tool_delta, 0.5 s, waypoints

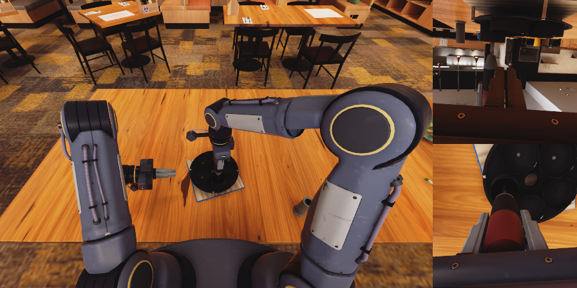R 10 536 363, -1 100 0, -17 0 99, 37. L -173 614 359, 95 24 18, -19 0 98, 2. Base. Head 0 50. Camera 729, 0 77 64, 100 0 0

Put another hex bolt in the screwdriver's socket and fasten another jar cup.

R500499494500501500464 L500500500500500500498 B500500500
